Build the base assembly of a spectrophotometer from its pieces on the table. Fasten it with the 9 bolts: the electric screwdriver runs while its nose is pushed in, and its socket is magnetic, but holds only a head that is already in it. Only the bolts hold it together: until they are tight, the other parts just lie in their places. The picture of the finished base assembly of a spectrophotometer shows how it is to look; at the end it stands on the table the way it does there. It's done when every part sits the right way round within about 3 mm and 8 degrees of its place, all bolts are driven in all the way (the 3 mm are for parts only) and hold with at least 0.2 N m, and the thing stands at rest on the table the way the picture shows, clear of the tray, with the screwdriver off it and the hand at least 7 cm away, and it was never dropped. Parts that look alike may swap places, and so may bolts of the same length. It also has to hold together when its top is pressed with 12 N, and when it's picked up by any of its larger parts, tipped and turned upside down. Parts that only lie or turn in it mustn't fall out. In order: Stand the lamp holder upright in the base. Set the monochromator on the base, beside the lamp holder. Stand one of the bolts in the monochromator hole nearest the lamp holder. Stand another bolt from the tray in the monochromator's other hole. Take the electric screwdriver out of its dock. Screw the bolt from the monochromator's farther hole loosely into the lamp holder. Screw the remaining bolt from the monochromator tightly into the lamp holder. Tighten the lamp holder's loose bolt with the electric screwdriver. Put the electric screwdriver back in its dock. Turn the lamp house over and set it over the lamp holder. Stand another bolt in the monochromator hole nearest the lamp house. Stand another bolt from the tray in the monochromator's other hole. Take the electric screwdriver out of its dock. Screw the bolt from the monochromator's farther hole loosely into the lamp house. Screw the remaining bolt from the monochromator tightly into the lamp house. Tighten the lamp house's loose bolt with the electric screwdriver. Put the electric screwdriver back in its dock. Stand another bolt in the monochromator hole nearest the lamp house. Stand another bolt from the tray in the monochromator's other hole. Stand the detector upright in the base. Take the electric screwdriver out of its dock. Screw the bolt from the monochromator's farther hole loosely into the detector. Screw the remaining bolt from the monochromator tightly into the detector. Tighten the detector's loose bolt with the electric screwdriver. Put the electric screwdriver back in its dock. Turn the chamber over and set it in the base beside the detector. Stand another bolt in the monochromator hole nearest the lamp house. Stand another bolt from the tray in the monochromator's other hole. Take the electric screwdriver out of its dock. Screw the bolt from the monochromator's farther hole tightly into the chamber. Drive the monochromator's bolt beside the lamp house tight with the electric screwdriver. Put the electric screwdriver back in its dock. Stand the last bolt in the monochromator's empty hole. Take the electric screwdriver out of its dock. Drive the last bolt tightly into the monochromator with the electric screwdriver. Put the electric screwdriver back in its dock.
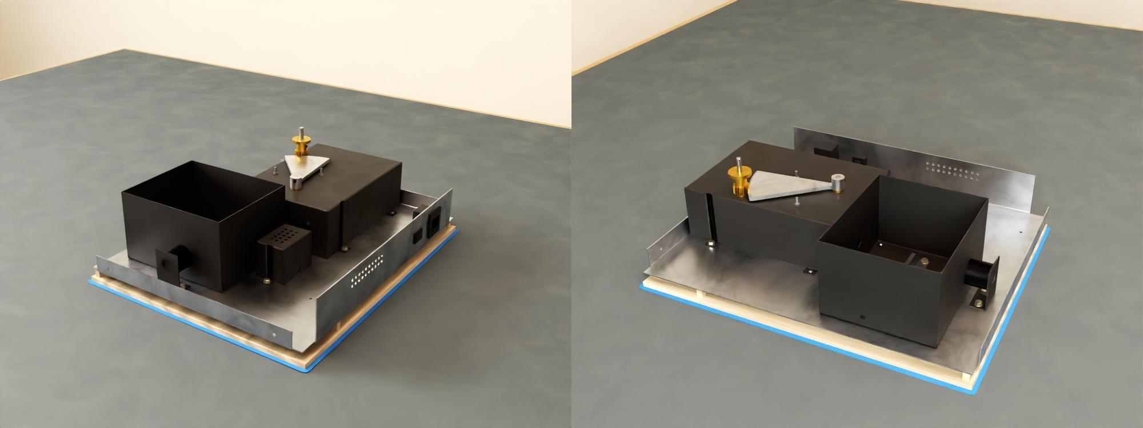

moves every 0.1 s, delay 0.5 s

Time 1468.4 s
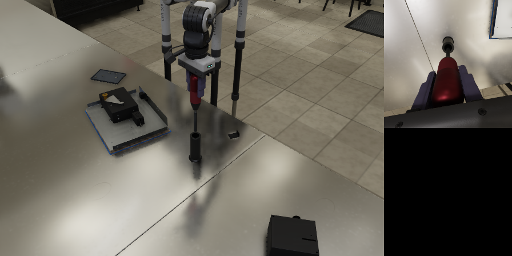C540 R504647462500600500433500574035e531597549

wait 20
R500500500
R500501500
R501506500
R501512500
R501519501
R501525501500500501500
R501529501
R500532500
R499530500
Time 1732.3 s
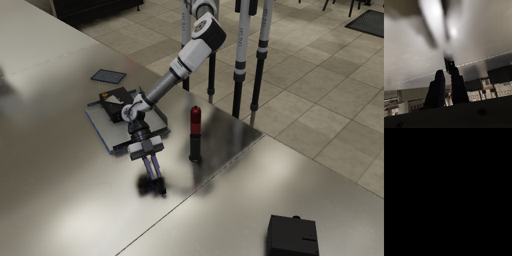C540 R472710430536561429589500546012e515618502

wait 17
R500501499
R501502497
R502504495
R502505493
R503505493
R503505493500499500500
R502505494
R501503496
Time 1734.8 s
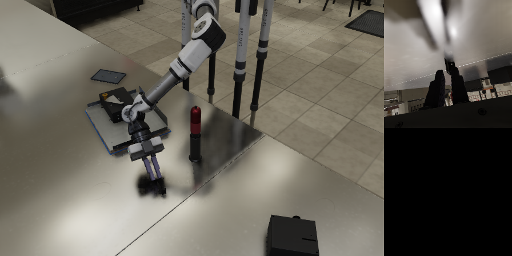C540 R472711430536561429589500546012e514619502

R502501498
hold
hold
hold
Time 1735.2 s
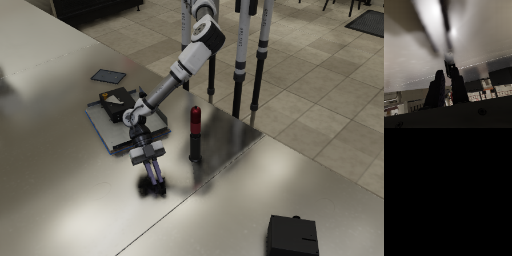C540 R473713427537561429589500546012e514621502

hold
hold
hold
hold
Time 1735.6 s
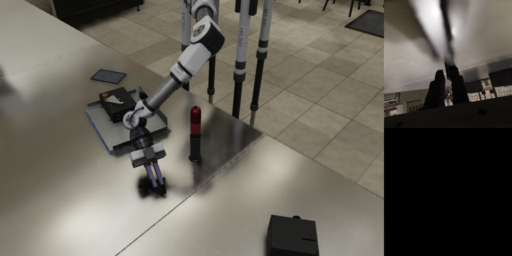C540 R474714426537561430589500546012e514622502

R500500500500500500488
hold
hold
hold
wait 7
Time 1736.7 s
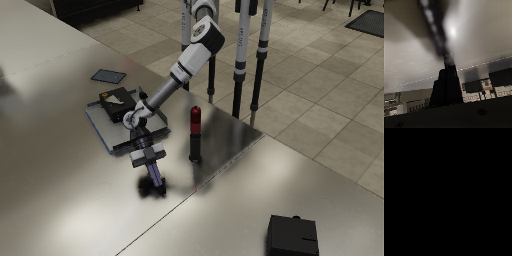C540 R474714426537561430589500546001e514622502

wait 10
R500499500
R500497500
R500493500
R500491500
R500491500
R499492500
R499494499
hold
hold
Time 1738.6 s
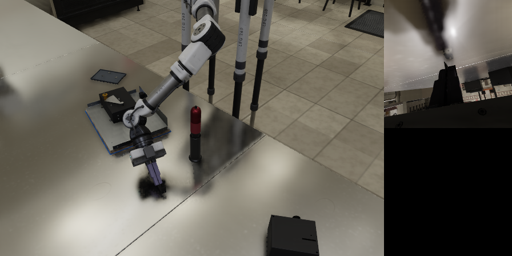C540 R474712426537561430589500546001e514621502

hold
hold
hold
hold
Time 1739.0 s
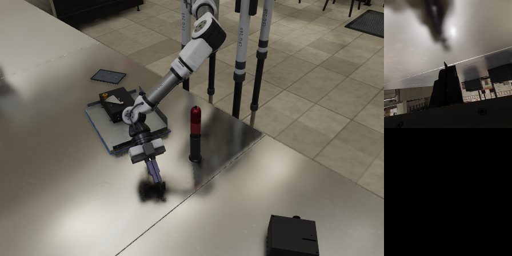C540 R474709425537561430589500546001e515618502

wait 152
R499499503501499502500
R498498506502498506500
R496496511504495512500
R494495516507492519500
R491493521509490524500
R488490524510487526500
R487490526510485525500
R486492527510484524500
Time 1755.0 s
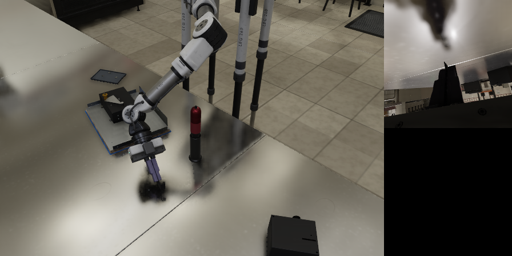C540 R473709427535563431588503548001e516618502

R486493527510482524500
R486493527509481523500
R486494528509479522500
R486494529509478521500
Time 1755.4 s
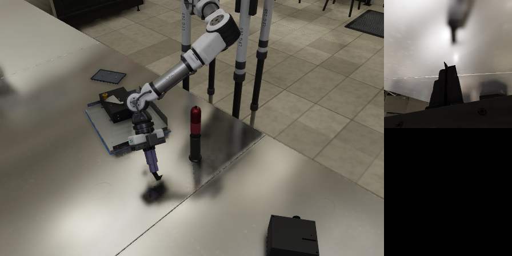C540 R470706434523578442578521559001e528615504

R486494530509478521500
R485493529508479521500e522520510
R485493528509479521500
R485494527510479522500
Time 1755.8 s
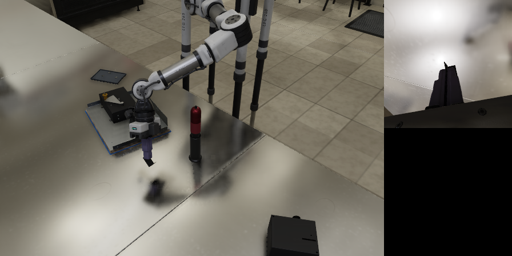C540 R463702447502591459544536582001e538617507

R485496527510480523500
R486500526511481524500
R486505524511484523500
R487509522511486521500
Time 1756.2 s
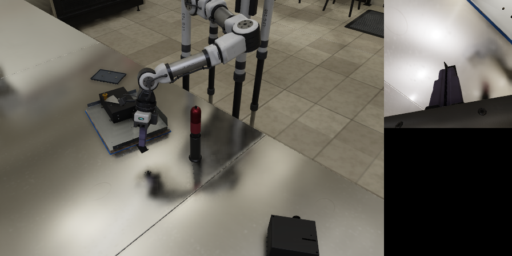C540 R457699458487594467508534594001e548624511

R490509517509490516500
R494507511506494511500
R497505506503497506500
R499502502501499502500
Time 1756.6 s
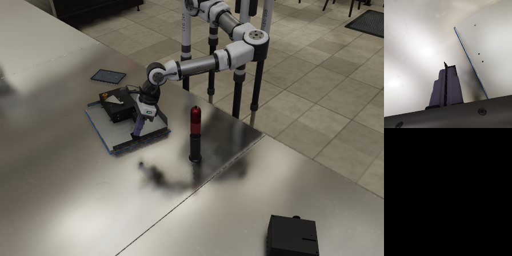C540 R450697472461588474465512593001e557636518

hold
hold
hold
hold
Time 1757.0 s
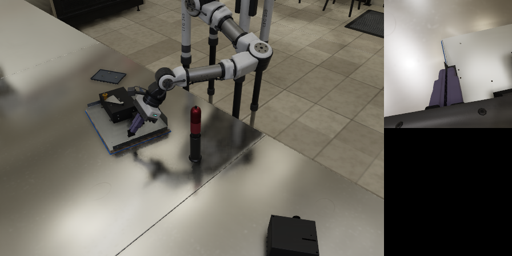C540 R445700479444579477450490586001e562650526

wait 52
R501501500
R501503500
R501506500
R501510500
R501512500
R501511501
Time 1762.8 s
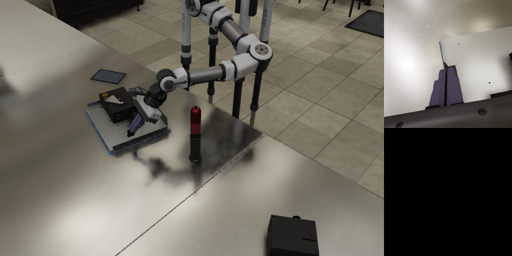C540 R445701480443579477450488586001e563651527

R500508501501499500500
R500504500
R500502500500500500500
hold
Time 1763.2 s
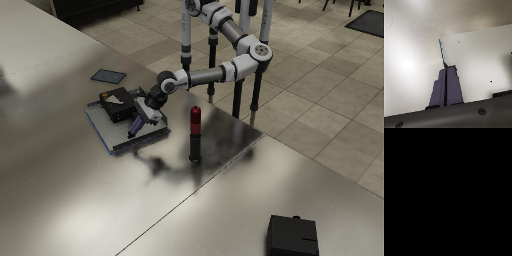C540 R446703480443579477450488586001e563652528

hold
hold
hold
hold
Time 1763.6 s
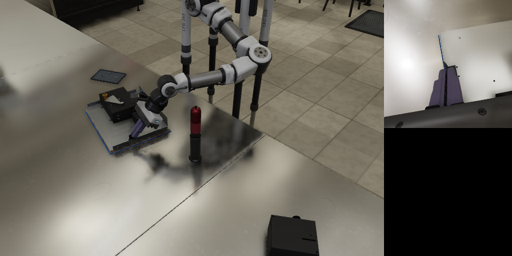C540 R446707480443579477449487585001e562654528

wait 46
R499500500
hold
hold
hold
hold
hold
hold
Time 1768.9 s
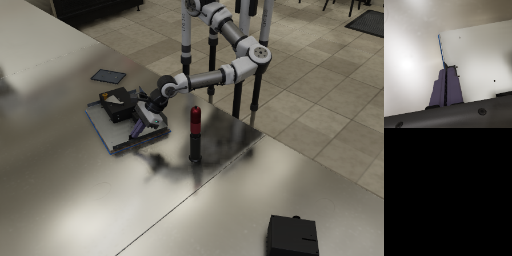C540 R446707480443579477449488585001e562654528

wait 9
R500502500
R500504500
R500504500
R500500500
hold
hold
hold
hold
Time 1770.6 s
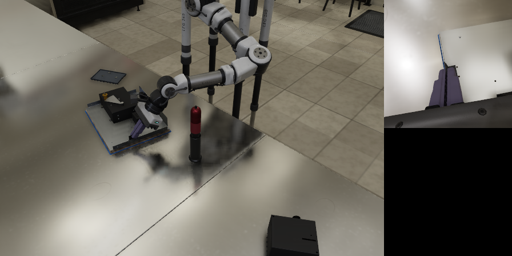C540 R446708480443579477449488585001e562655528

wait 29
R500499500
hold
hold
hold
hold
hold
hold
